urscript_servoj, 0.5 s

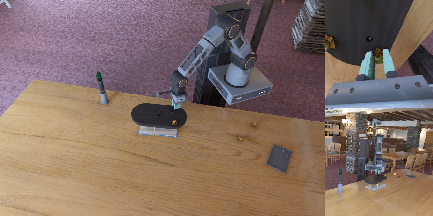R joints 79 31 103 0 45 13, 147 -451 134, 0 0 -100, -100 3 0, 20. Torso joints 480. Base. Camera 969 -854 1088, -63 25 -73, 35 94 1
servoj([1.3771, 0.5466, 1.8038, -0.0038, 0.7897, 0.2271])
rq_move(200)
set_torso([0.480])
set_base([0.000, 0.000, 0.0000])

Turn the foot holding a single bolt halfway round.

servoj([1.3786, 0.5475, 1.8018, -0.0040, 0.7939, 1.0001])
rq_move(209)
set_base([0.000, 0.000, 0.0003])
